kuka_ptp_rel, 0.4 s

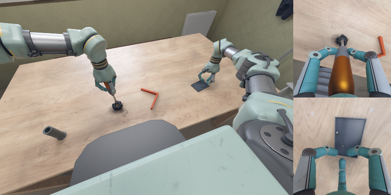R joints 73 59 -86 42 -124 109 144, 453 -609 796, -21 6 -98, 94 -27 -22, 24, tips 0 -20 132, 17 10 133, -17 10 133. L joints 107 16 -110 97 -102 88 11, 485 38 933, 1 2 -100, 76 -65 -1, 29, tips 0 23 146, 20 -10 145, -20 -10 145. Torso joints 328. Base. Camera 95 -26 1352, 54 -19 -82, -33 -94 0

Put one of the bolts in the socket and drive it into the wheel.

R: GRIP(23.8)
L: PTP_REL {A1 -0.24, A2 0.08, A3 -0.10, A4 0.13, A5 -0.21, A6 -0.21, A7 0.18}
L: GRIP(14.1)
L: SET_index({index_x -1.0, index_y 0.2, index_z -0.1})
